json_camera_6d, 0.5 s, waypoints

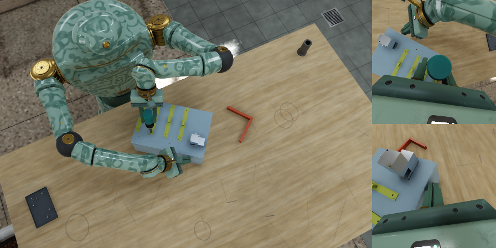R 5 149 1275, 67 -1 74, 34 89 -30, 2. L -139 -18 1156, -2 75 66, -100 2 -5, 33. Base. Camera 1384, 0 -32 -95
{"right": {"position": [0.005, 0.149, 1.275], "rotation": [0.663, -0.451, -0.598, 0.339, 0.892, -0.297], "gripper": 0.002}, "left": {"position": [-0.139, -0.018, 1.156], "rotation": [0.052, 0.663, -0.747, -0.998, 0.017, -0.055], "gripper": 0.033}, "base": [0.000, 0.000, 0.000]}

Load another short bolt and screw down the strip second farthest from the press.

{"right": {"position": [0.005, 0.150, 1.275], "rotation": [0.663, -0.451, -0.598, 0.339, 0.893, -0.296], "gripper": 0.000}, "left": {"position": [-0.144, -0.015, 1.162], "rotation": [0.027, 0.669, -0.743, -1.000, 0.012, -0.025], "gripper": 0.001}, "base": [0.000, 0.000, 0.000]}
